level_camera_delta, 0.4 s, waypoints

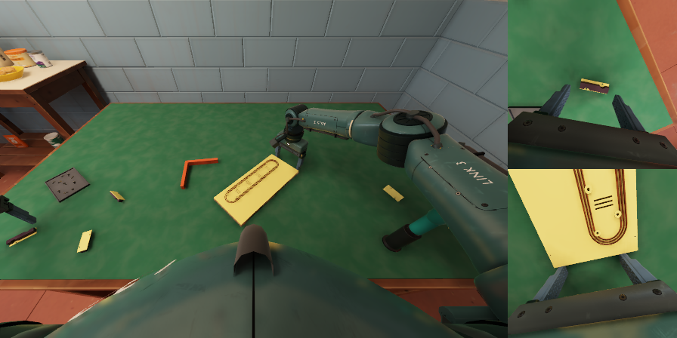R 140 498 495, 0 100 1, -71 0 70, 95. L -689 468 194, 0 100 0, -75 0 -66, 78. Base. Head 0 48. Camera 513, 0 74 67, 100 0 0

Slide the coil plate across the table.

R463500467500500500500 L500500500 B500500500 E499500
